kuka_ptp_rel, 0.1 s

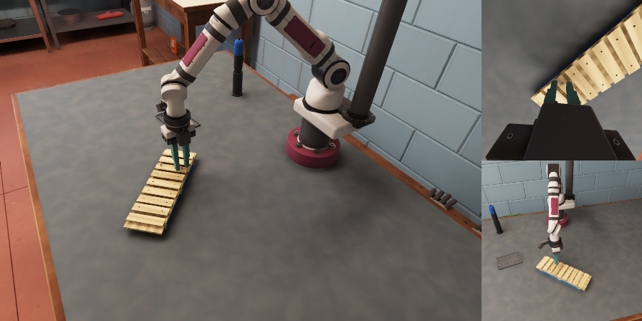R joints 13 43 97 -12 46 -116, 418 -94 51, 0 0 -100, 100 3 0, 18. Camera 667 580 685, -42 -63 -66, -85 53 4

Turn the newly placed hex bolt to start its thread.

PTP_REL {A1 -0.01, A2 0.15, A3 -0.04, A4 0.01, A5 -0.09, A6 0.05}
GRIP(0.0)
